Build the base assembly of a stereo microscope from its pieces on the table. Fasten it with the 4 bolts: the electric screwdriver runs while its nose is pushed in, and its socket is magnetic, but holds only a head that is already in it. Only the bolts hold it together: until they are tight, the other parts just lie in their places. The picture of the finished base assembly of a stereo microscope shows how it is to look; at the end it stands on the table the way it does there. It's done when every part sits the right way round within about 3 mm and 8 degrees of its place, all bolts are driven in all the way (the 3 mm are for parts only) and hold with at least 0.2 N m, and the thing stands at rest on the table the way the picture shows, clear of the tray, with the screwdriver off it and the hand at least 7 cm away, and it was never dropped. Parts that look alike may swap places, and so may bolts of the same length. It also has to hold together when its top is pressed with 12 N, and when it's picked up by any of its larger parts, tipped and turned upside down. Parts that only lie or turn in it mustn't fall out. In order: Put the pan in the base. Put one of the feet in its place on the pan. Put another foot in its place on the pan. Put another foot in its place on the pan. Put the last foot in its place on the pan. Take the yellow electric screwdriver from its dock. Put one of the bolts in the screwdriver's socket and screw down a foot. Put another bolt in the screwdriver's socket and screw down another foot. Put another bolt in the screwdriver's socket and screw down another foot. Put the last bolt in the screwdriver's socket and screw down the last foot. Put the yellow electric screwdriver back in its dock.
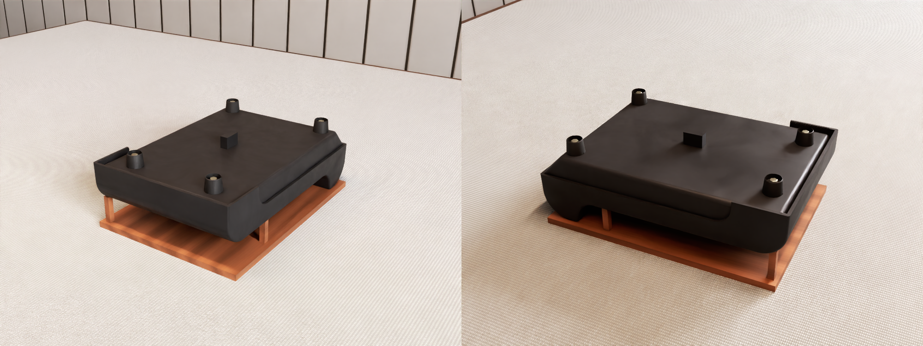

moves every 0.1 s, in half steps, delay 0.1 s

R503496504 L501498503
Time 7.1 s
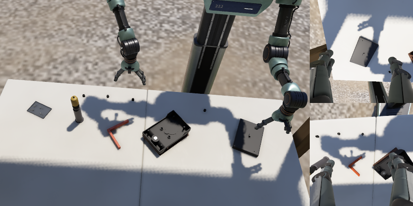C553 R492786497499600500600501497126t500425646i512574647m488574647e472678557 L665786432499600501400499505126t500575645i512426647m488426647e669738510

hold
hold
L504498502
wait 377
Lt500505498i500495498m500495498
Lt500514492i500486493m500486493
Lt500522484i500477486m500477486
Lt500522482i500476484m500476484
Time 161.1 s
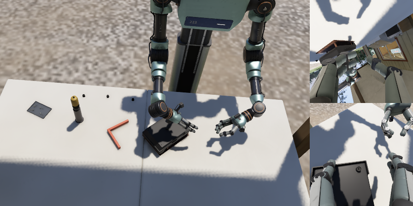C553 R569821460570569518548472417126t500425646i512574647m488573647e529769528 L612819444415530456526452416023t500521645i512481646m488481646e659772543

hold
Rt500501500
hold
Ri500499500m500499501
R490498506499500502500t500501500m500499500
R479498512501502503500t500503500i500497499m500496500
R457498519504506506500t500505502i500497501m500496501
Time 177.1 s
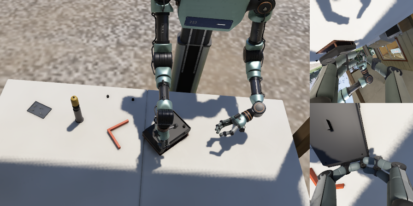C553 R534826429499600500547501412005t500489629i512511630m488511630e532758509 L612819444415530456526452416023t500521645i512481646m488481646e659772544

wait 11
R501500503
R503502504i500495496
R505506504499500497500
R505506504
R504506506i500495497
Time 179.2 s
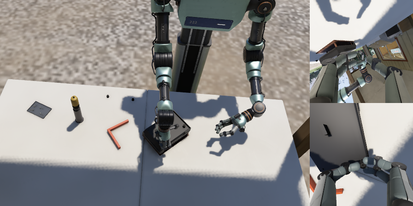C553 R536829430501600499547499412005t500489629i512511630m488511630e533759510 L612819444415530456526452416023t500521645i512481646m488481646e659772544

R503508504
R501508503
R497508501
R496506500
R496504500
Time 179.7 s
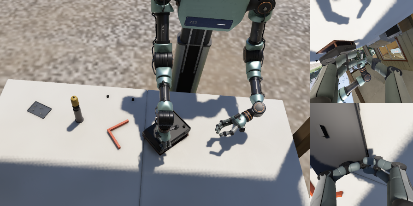C553 R536832430502600499547498412005t500489629i512511630m488511630e533759510 L612819444415530456526452416023t500521645i512481646m488481646e659772544

R497502501
R499500502
hold
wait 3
Rt500502499i500497499m500499500
Rt500501500i500499500m500499500
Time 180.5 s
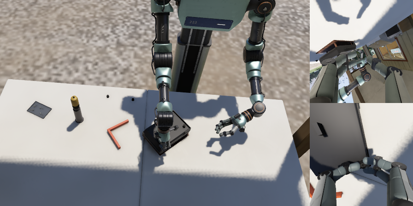C553 R536833430502600499547498412005t500489629i512511630m488511630e532759510 L612819444415530456526452416023t500521645i512481646m488481646e659772544

Rt500498500i500501500m500501500
R499498502t500497500i500503500m500503500
Rt500496500i500504500m500504500
hold
Rt500498500
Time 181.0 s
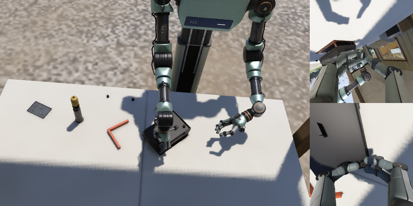C553 R536833430502600499547498412011t500486629i512514630m488513631e532759510 L612819444415530456526452416023t500521645i512481646m488481646e659772544

Rt500498500
Rt500497501i500501500m500502500
R501494503
R501488503t500496501i500503500m500504500
R499480502t500497500i500503500
R499474502t500497500i500504500m500504500
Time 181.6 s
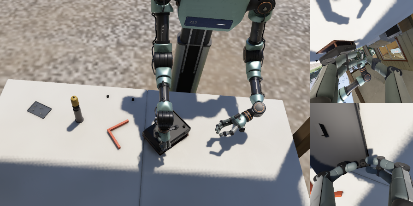C553 R536831430502600499547498412018t500482630i512517631m488517631e533759510 L612819444415530456526452416023t500521645i512481646m488481646e659772544

R502468501t500498500m500502500
R502470501
hold
hold
R499498502
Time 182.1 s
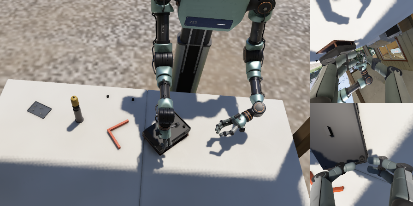C553 R536826430502600499547498412023t500479630i512520631m488520631e533760511 L612819444415530456526452416023t500521645i512481646m488481646e659772544

hold
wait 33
R496498507500502500500
R491496518500504500500
R481496535500508500500
R472498553499514502500
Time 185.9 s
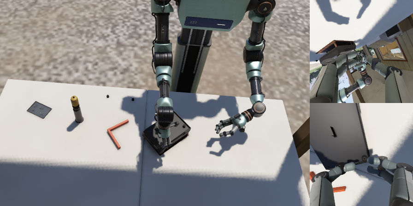C553 R535825432502600499545498411024t500479630i512520631m488520631e533761512 L612819444415530456526452416023t500521645i512481646m488481646e659772544

R466496570499518502500
R462494582499520502500
R458496586499522502500
R456500590501524503500
R454502589501522503500
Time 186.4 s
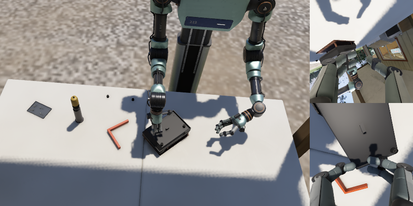C553 R523825455499600498525498403024t500479630i512520631m488520631e527771537 L612819444415530456526452416023t500521645i512481646m488481646e659772543

R456506585501518503500
R457510584502518501500
R454514584500516500500
R454520584500514500500
R455524587503512499500
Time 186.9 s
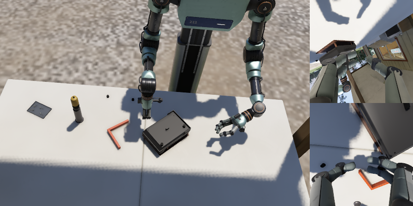C553 R512827476498600498511498401024t500479630i512520631m488520631e516773555 L612819444415530456526452416023t500521645i512481646m488481646e659772543

R455528587503512499500
R456532585501510498500
R457534584501508498500
R458534582501508498500
R461530575501506498500
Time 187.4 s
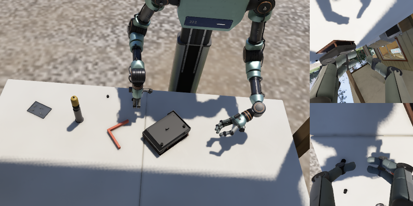C553 R500836499499600499501499400024t500479630i512520631m488520631e498766576 L612819444415530456526452416023t500521645i512481646m488481646e659772543

R466528570503506499500
R476522553
R484514537500504500500
R493504519
R498500508
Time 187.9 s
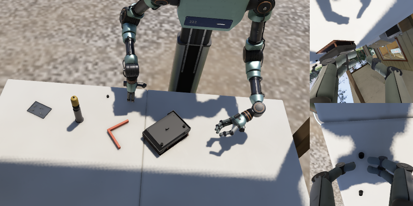C553 R493842513500600500497500400024t500479630i512520631m488520631e487756588 L612819444415530456526452416023t500521645i512481646m488481646e659772543

hold
hold
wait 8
R501500503t500501500i500499500m500499500
R505510503502500501500
R511518501
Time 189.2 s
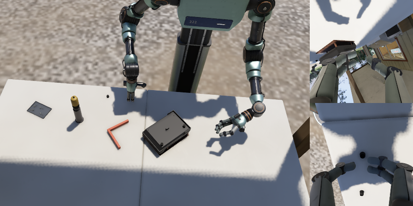C553 R493843514499600501497501400023t500480630i512520631m488519631e488756588 L612819444415530456526452416023t500521645i512481646m488481646e659772543

R513522502t500503499i500499499m500498499
R508522502t500504498i500498499m500498499
R506518501t500504498i500497499m500497499
R504512502t500502499i500498499m500498499
R502508501t500502499i500498499m500498499
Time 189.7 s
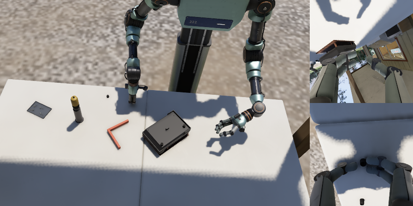C553 R496849513499600501497501400016t500484628i512517630m488517630e494760587 L612819444415530456526452416023t500521645i512481646m488481646e659772543

R500504500t500502499i500498499m500498499
Rt500502500i500498500
Rt500502500i500498500m500498500
Rt500500502i500498501m500499501
Rt500499501i500501501m500500501
Rt500501500i500499500m500499500
Rt500503498i500498499m500497499
Rt500502500i500498500m500498500
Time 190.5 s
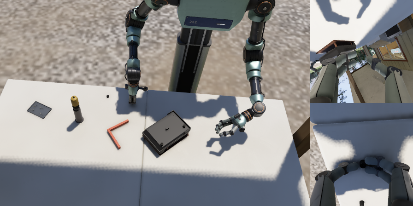C553 R495850513499600501497501400012t500485628i512515630m488514630e494760586 L612819444415530456526452416023t500521645i512481646m488481646e659772543

Rt500502500i500498500m500498500
Rt500502500i500498500m500498500
hold
Rt500502499i500498499m500498499
Rt500502499i500498499
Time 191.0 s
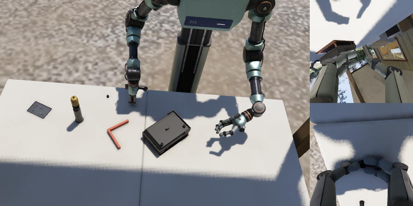C553 R495850513499600501497501400006t500489628i512513629m488512629e494760586 L612819444415530456526452416023t500521645i512481646m488481646e659772543

Rm500498499
Rt500502500m500498500
Ri500497500
hold
Rt500503499i500497499m500498499
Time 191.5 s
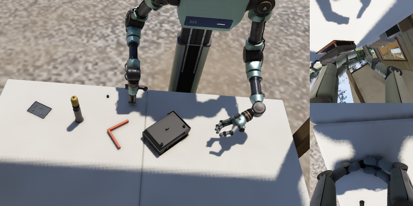C553 R495849513499600501497501400006t500489628i512513630m488511630e494760586 L612819444415530456526452416023t500521645i512481646m488481646e659772543

Ri500497499
Rm500497499
hold
hold
hold
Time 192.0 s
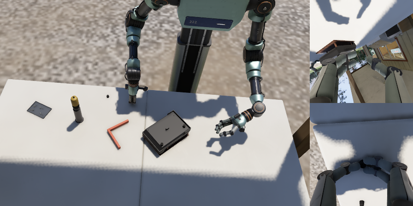C553 R495849513499600501497501400005t500489628i512512630m488511630e494760586 L612819444415530456526452416023t500521645i512481646m488481646e659772543

hold
Ri500496499
hold
Ri500496498
hold
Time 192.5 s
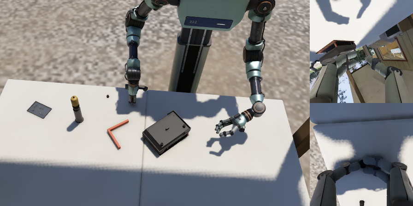C553 R495849513499600501497501400004t500489628i512512630m488510630e494760586 L612819444415530456526452416023t500521645i512481646m488481646e659772543

Rt500503499
hold
hold
hold
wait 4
R501492503
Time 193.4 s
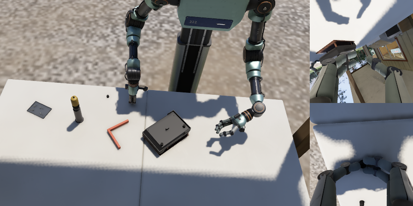C553 R495849513499600501497501400004t500490628i512512630m488510630e494760586 L612819444415530456526452416023t500521645i512481646m488481646e659772543

R501482503
R507468495500508500500t500503499i500496498
R515454483500520500500
R521454470500536500500m500498500
R528462460500550500500
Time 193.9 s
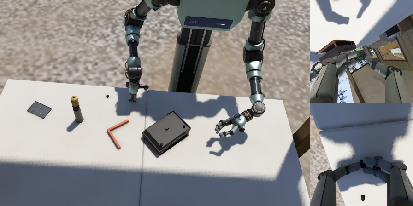C553 R497842511499600501486501401004t500490628i512512630m488510630e493760586 L612819444415530456526452416023t500521645i512481646m488481646e659772543

R533470456500558500500
R530476457500558500500t500504498m500498499
R530478461500558500500
R528480465500560500500
R527482467500558500500i500495498
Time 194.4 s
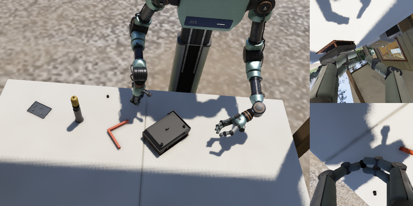C553 R505835500500600501441501419004t500490629i512512630m488510630e501766579 L612819444415530456526452416023t500521645i512481646m488481646e659772543

R530484466500560500500
R530486466500560500500
R528486465499558502500
R527484464499558502500
R526484466500558500500
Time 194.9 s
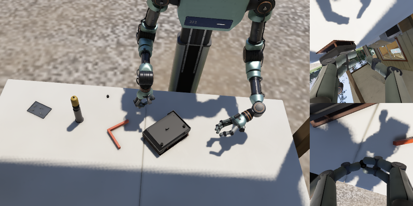C553 R513831490501600501407501463004t500490629i512512631m488510630e512771569 L612819444415530456526452416023t500521645i512481646m488481646e659772543

R526484466500558500500
R527486464500560500500
R527486462497560501500
R529484463499558502500i500495497
R531484460500560500500
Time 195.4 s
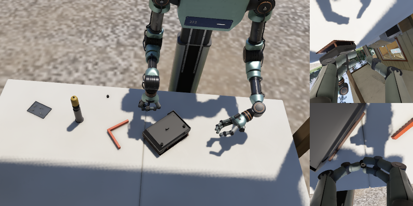C553 R520827480501600500402501518004t500490629i512512631m488510630e522773559 L612819444415530456526452416023t500521645i512481646m488481646e659772543

R531484455498560499500
R529484459500554500500
R527484462500548500500
R520486472500536500500
R513490482498524499500
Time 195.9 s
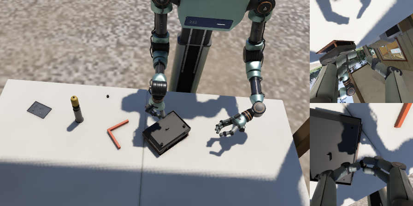C553 R528824468501600500424501565004t500490629i512512631m488510630e532773547 L612819444415530456526452416023t500521645i512481646m488481646e659772543

R506494492498512499500
hold
R501498503
hold
hold
hold
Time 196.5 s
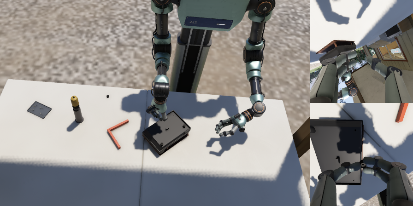C553 R530822466501600499432501573004t500490629i512512631m488510630e534773545 L612819444415530456526452416023t500521645i512481646m488481646e659772543

B496507500
B490521500
B483535500
B479544500
B478545501
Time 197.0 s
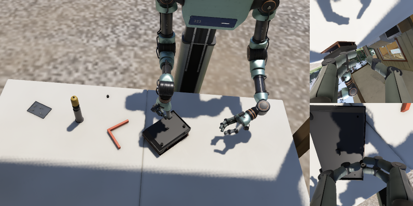C553 R540823470502600499432502573004t500490629i512512631m488510630e542773549 L621819448415530456526452416023t500521645i512481646m488481646e668772547

B480540501
B485529500
B493513500
hold
hold
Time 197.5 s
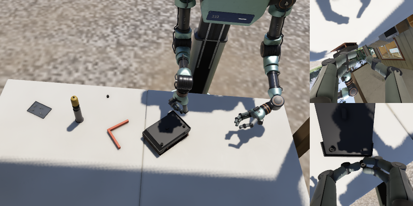C553 R558822478500600499431501573004t500490629i512512631m488510630e560773557 L640819456415529456527452416023t500521645i512481646m488481646e686772555

hold
hold
hold
hold
hold
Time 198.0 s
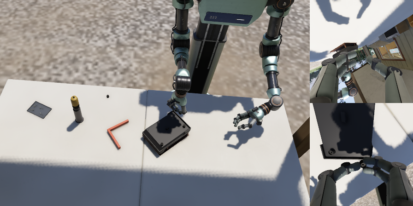C553 R557822477501600499431501573004t500490629i512512631m488510630e560773557 L638819456415530456526452416023t500521645i512481646m488481646e685772555

hold
hold
Rt500503499m500498500
hold
Ri500495496
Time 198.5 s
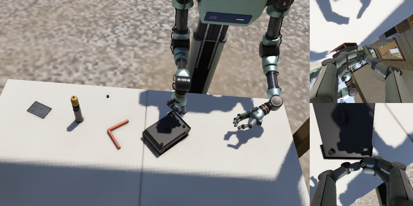C553 R557822477501600499431501573004t500490629i512511631m488510630e560773557 L638819455415530456526452416023t500521645i512481646m488481646e685772555

Rt500504498i500494496m500498499
hold
hold
hold
hold
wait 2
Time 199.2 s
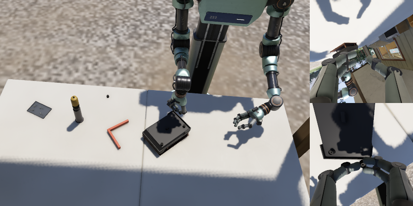C553 R557822477501600499431501573003t500490629i512511630m488510630e560773557 L638819455415530456526452416023t500521645i512481646m488481646e685772555

hold
hold
hold
hold
hold
hold
hold
hold
hold
hold
Ri500495497
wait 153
R499500502i500495498
R497504501m500497499
R498508499499500502500
R496508498i500495497
R496508498499500502500
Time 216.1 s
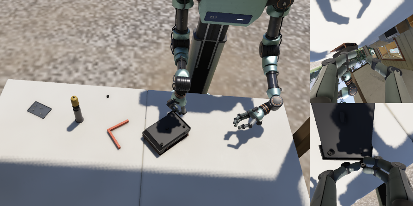C553 R556824477500600499431501573003t500490629i512511631m488510631e560773557 L638819455415530456526452416023t500521645i512481646m488481646e685772555

R496508498
R498508499501500503500
R496508498
R496508498
R496510498499500502500
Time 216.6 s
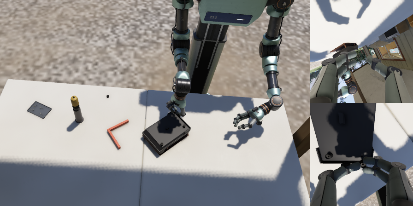C553 R556826476499600499431500573003t500490629i512511631m488510631e559772556 L638819455415530456526452416023t500521645i512481646m488481646e685772555

R496510498
R498508499
R496508498499500502500
R496508498
R498508499
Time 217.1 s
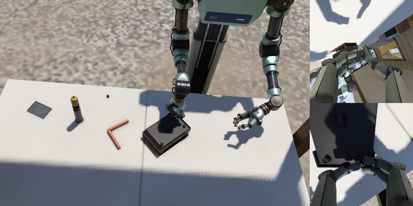C553 R555829475497600499431499573003t500490629i512511631m488510631e559772555 L638819455415530456526452416023t500521645i512481646m488481646e685772555

R497508501
R499508502
R503508504
R503506504
R501504503
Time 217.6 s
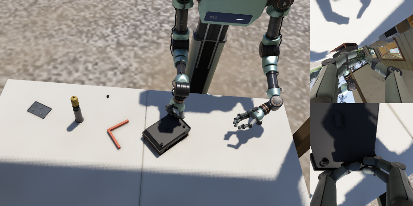C553 R555832475497600499431499573003t500490629i512511631m488510631e559772555 L638819455415530456526452416023t500521645i512481646m488481646e685772555

R499502502
Rm500498499
hold
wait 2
Rt500503498i500496498
Rt500501499i500498499m500499499
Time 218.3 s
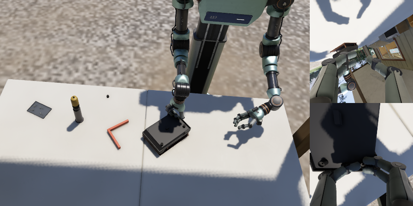C553 R555833475497600499431499573003t500490629i512511631m488509631e559772555 L638819455415530456526452416023t500521645i512481646m488481646e685772555

Rt500499500i500501500m500501500
Rt500498500i500502500m500502500
Rt500497500i500504500m500504500
Rt500496500i500505500m500505500
hold
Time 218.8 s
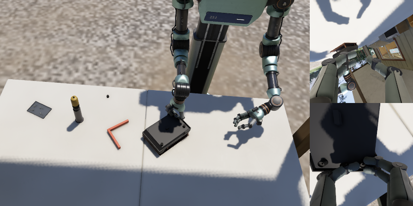C553 R555833475497600499431499573008t500487629i512513631m488512630e559772555 L638819455415530456526452416023t500521645i512481646m488481646e685772555

Rt500497500i500502500m500503500
Rt500497500i500501500m500503500
R501496503
R499492502t500497500i500502500m500503500
R499484502t500497500i500503500m500503500
R497476501t500497500
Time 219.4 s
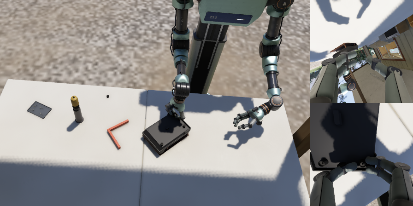C553 R555832475497600499431499573018t500482629i512517631m488517630e559772555 L638819455415530456526452416023t500521645i512481646m488481646e685772555

R499470502t500497500i500502500m500502500
R502466501
R502476501i500501500m500501500
hold
Rt500500501
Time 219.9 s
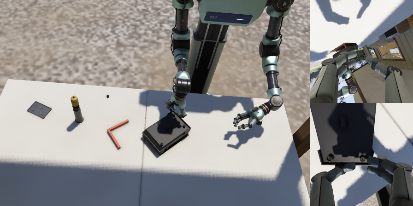C553 R555825475497600499431499573024t500479629i512520631m488520630e560772555 L638819455415530456526452416023t500521645i512481646m488481646e685772555

hold
R499498502
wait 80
R491498505
R478498509
R455498520503500499500
R434498530504502497500
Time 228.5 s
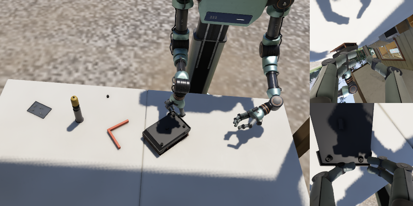C553 R553825476497600499431499573024t500479630i512520631m488520630e558773556 L638819455415530456526452416023t500521645i512481646m488481646e685772555

R419496538503502495500
R410492543503502495500
R402494545503502495500
R403500544504502495500
R400504545504504495500
